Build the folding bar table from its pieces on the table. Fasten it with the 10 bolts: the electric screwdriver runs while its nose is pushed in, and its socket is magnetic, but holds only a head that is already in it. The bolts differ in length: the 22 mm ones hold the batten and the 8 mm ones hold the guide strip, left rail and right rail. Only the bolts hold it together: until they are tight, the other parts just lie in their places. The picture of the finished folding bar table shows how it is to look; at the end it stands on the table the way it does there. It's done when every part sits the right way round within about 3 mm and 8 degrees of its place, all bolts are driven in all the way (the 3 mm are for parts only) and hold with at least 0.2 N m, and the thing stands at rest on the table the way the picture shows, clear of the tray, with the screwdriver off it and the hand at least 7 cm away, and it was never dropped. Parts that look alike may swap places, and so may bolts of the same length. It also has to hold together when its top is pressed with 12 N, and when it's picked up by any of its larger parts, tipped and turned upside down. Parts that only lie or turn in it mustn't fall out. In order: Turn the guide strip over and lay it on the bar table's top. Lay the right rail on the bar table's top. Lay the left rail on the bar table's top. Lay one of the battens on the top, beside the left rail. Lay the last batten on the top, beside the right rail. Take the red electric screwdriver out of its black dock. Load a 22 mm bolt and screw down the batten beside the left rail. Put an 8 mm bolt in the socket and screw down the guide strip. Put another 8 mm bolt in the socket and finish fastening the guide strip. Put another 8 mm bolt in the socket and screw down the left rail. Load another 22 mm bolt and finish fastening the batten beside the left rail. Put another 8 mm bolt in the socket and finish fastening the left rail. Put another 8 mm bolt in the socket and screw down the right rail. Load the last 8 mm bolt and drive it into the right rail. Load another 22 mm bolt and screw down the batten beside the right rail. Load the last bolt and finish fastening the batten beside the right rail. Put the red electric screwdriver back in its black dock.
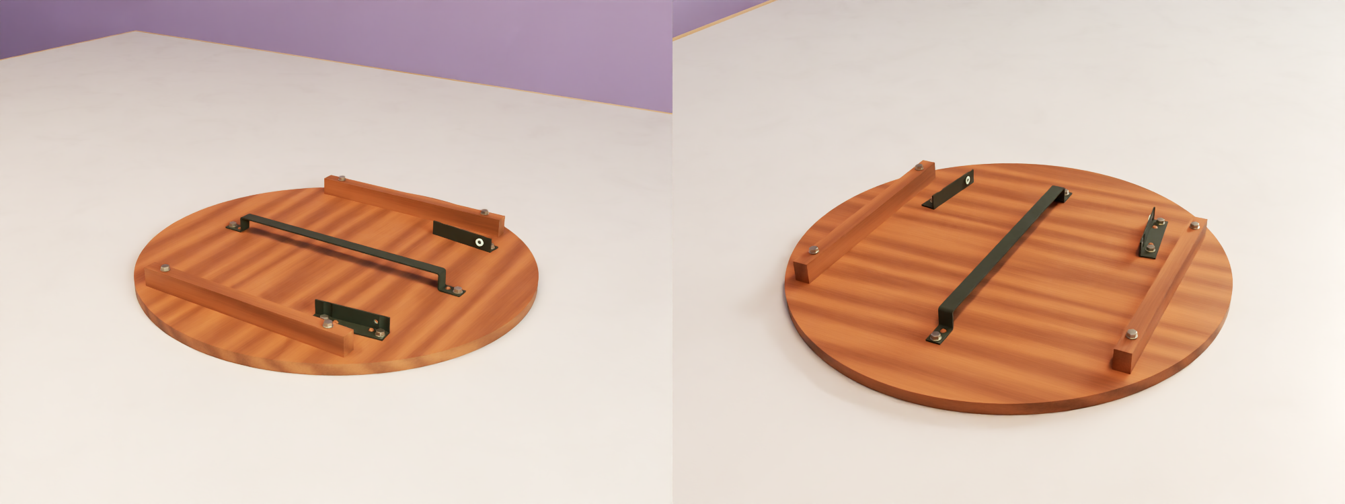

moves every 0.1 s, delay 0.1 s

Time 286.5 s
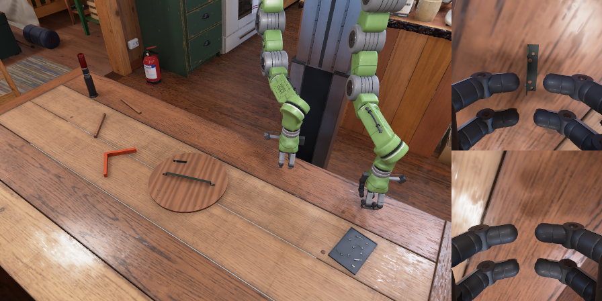C543 R556720465500600503515497599014t518485630i518515630m482515630r482485630e548655540 L625731428501600500486500401016t518520630i518488629m482488629r482512629e626662506

Lt500488495i500513492m500514492r500486492
Lt500501504i500488506m500491505r500509505
hold
hold
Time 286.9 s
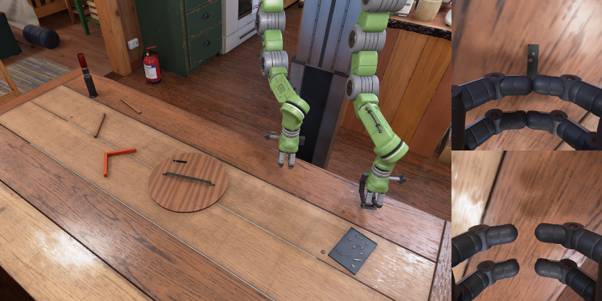C543 R556720465500600503515497599014t518485630i518515630m482515630r482485630e548655540 L625731428501600499486500401002t518512628i518494627m482491628r482509628e626662506

Lt500502501r500504501
Lm500499500
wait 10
L499500501
L497502501
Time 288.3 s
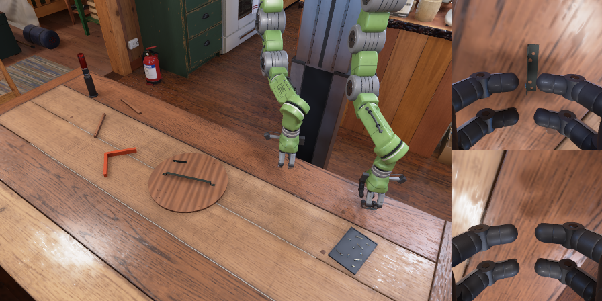C543 R556720465500600503515497599014t518485630i518515630m482515630r482485630e548655540 L625731428501600499486500401014t518515631i518485630m482485631r482515630e626662506

L494506502
L491509503
L491512503500500501500
L492513502
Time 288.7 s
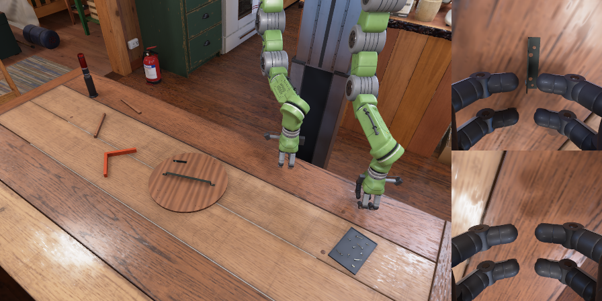C543 R556720465500600503515497599014t518485630i518515630m482515630r482485630e548655540 L623734429501600500486500401014t518515631i518485630m482485631r482515630e625662506

L494513502
L497510501
L499507501
L500504501
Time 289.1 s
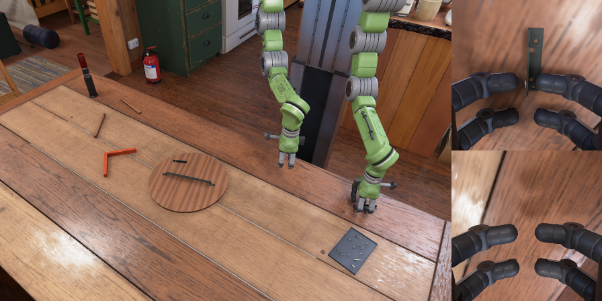C543 R556720465500600503515497599014t518485630i518515630m482515630r482485630e548655540 L621739429500600500486500401013t518514630i518485630m482485631r482515630e625663505

L500503502
hold
Lt500501502
Li500500501
hold
Lm500499501
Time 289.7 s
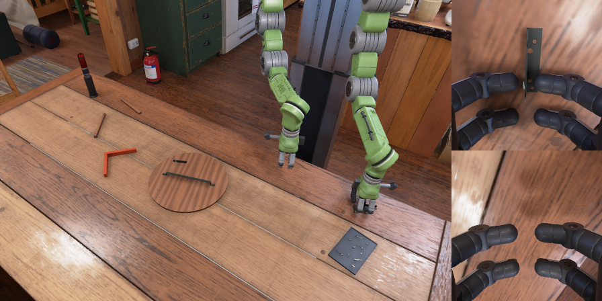C543 R556720465500600503515497599014t518485630i518515630m482515630r482485630e548655540 L621739429500600499486499401013t518514630i518485630m482485630r482515630e625663505

Lt500502503
hold
Li500501501m500500501r500499501
Lt500497501i500505500m500505500r500495500
Lr500495500
Lt500496501i500505500m500505500r500495500
Li500505500m500505500r500495500
Lt500498501i500499500m500505500r500495500
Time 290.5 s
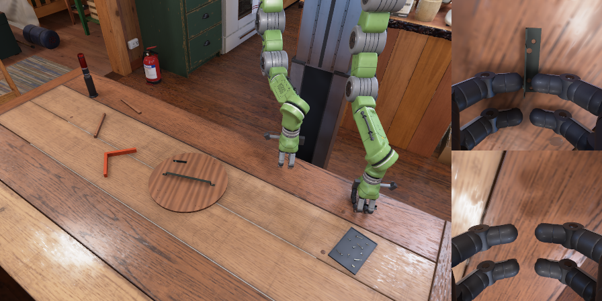C543 R556720465500600503515497599014t518485630i518515630m482515630r482485630e548655540 L621739428500600499486499401005t518510630i518489630m482490631r482510631e625663505

Lt500497501i500499500m500505500r500495500
Lt500497501
Lt500497501
Lt500497501
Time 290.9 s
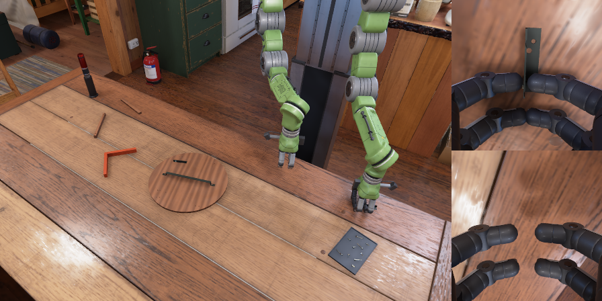C543 R556720465500600503515497599014t518485630i518515630m482515630r482485630e548655540 L621739428500600499486499401003t518507630i518488630m482493631r482506631e625663505

Lt500501500i500503499m500504498r500496498
Lt500500498i500506497m500506496r500494496
Lt500500499
Li500504498m500506497r500494497
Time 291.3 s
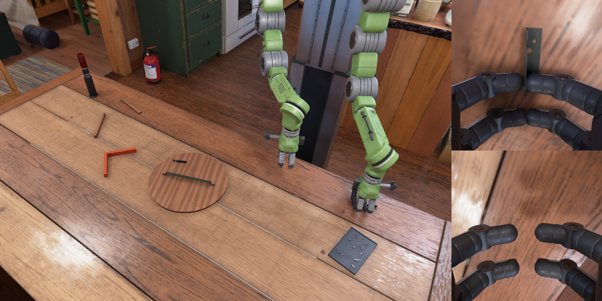C543 R556720465500600503515497599014t518485630i518515630m482515630r482485630e548655540 L621740429500600499486499401000t518506629i518490629m482494630r482506630e625663505

Lt500498500i500503499
Lt500497499i500505498m500508496r500492496
L500501502t500495497i500509495m500512493r500488493
L500499502t500493496i500512493m500514491r500485491
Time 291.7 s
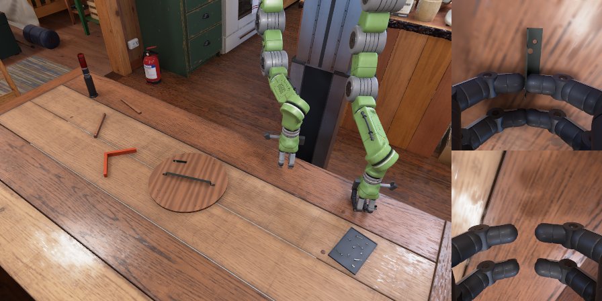C543 R556720465500600503515497599014t518485630i518515630m482515630r482485630e548655540 L621740429500600499486499401000t518505628i518491629m482494630r482506630e625663505

L500496502
L500492502i500511494m500515491
L500486502
L500481502
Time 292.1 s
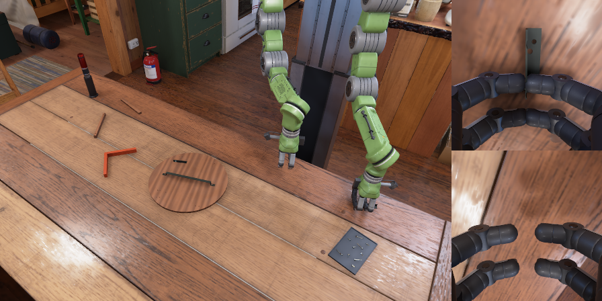C543 R556720464500600503515497599014t518485630i518515630m482515630r482485630e548655540 L621738429500600500486500401000t518505629i518492629m482494630r482505630e625663506

L500476501t500493496
L500474501
L500475501r500485490
L500478501
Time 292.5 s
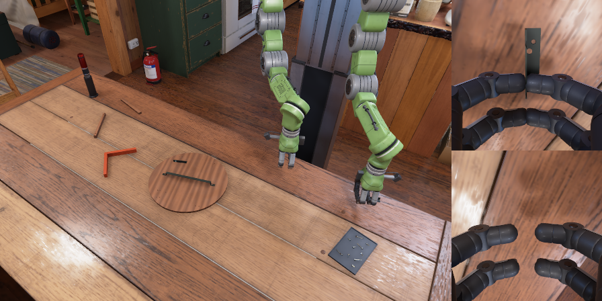C543 R556720465500600503515497599014t518485630i518515630m482515630r482485630e548655540 L621727429500600499486499401000t518505629i518492629m482494630r482506630e625661507

L500483501
L500489501
L500495501t500492495
L500498501
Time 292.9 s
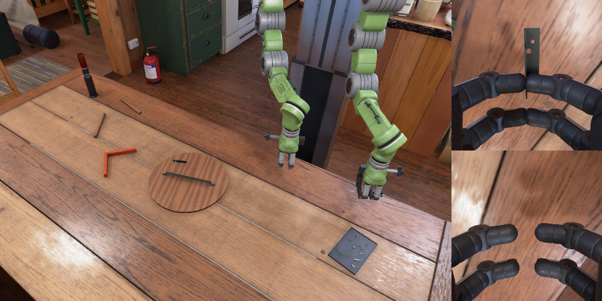C543 R556720465500600503515497599014t518485630i518515630m482515630r482485630e548655540 L621722429500600499486499401000t518505629i518492629m482494630r482506630e625660507

hold
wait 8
Lt500492494
Li500511495
hold
